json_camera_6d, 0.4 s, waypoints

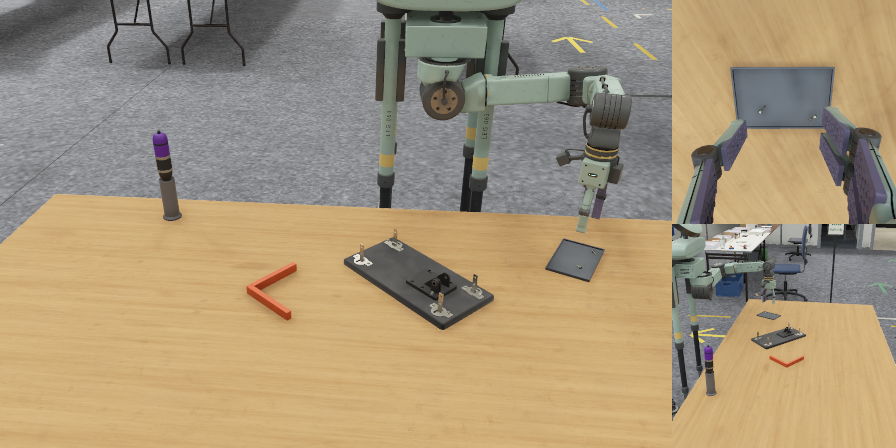R 551 -13 1375, 1 87 50, 54 -42 73, 70. Base. Camera 788, -1 -87 -50
{"arm": {"position": [0.551, -0.013, 1.375], "rotation": [-0.840, -0.264, 0.473, 0.542, -0.421, 0.727], "gripper": 0.070}, "base": [0.000, 0.000, 0.000]}

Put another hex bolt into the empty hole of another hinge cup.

{"arm": {"position": [0.549, 0.005, 1.372], "rotation": [-0.669, -0.366, 0.647, 0.743, -0.337, 0.578], "gripper": 0.023}, "base": [0.000, 0.000, 0.000]}
